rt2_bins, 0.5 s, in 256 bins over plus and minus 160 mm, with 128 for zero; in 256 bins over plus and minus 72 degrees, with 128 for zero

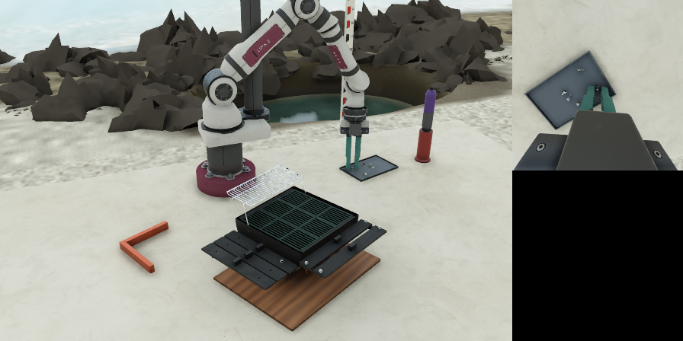R 52 372 18, 16 -7 -99, -37 -93 0, 12. Camera 1349 -300 773, -85 24 -47, 29 96 -3

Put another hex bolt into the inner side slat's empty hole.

0 128 128 126 129 128 128 232
